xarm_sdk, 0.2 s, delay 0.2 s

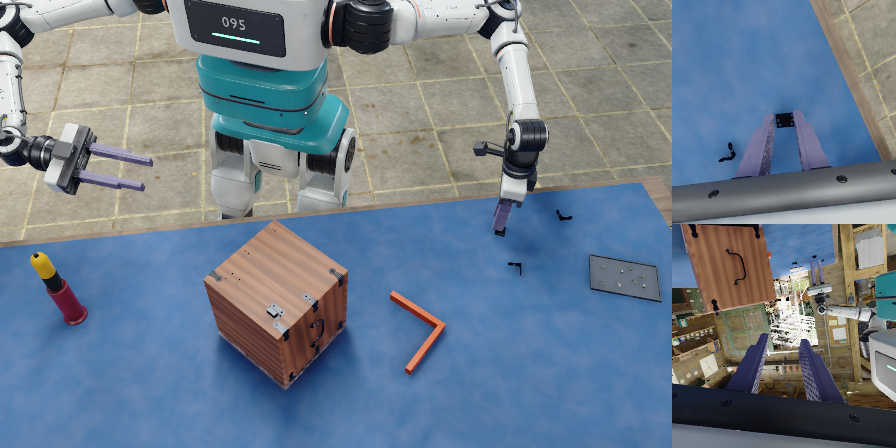R 411 -106 268, -12 99 -10, -94 -8 33, 42. L 117 593 41, 0 -1 -100, -100 -5 0, 27. Base. Camera 1058 482 1091, -60 -18 -78, -29 96 1
right.set_servo_cartesian([410.6, -105.7, 268.3, 106.4, 69.9, -157.7])
right.set_gripper_position(278)
left.set_servo_cartesian([116.8, 592.9, 40.7, -179.9, -0.3, -87.1])
left.set_gripper_position(176)
base.move(0.0, 0.0, 0.0)

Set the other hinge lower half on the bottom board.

right.set_servo_cartesian([410.8, -105.7, 268.0, 106.4, 69.8, -157.7])
left.set_servo_cartesian([116.1, 593.3, 22.1, -180.0, -0.4, -89.9])
